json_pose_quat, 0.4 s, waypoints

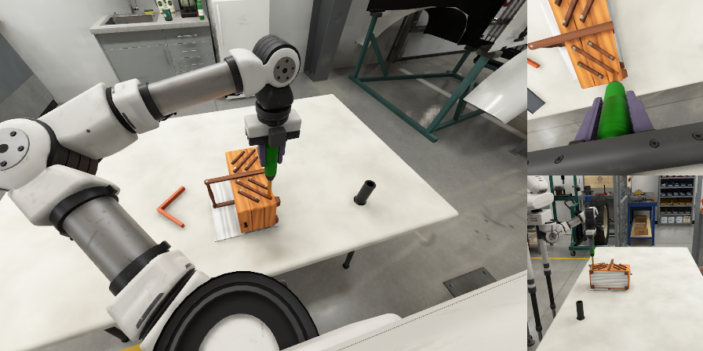R 582 -136 320, 0 0 -100, -2 -100 -1, 33. Base. Head -16 49. Camera 244 -21 669, 63 -18 -76, -27 -96 0
{"arm": {"position": [0.582, -0.136, 0.320], "rotation": [0.003, -1.000, 0.009, -0.001], "gripper": 0.033}, "base": [0.000, 0.000, 0.000], "head": [-0.277, 0.857]}

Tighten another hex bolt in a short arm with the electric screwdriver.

{"arm": {"position": [0.582, -0.137, 0.315], "rotation": [-0.001, -1.000, 0.009, 0.001], "gripper": 0.023}, "head": [-0.276, 0.857]}
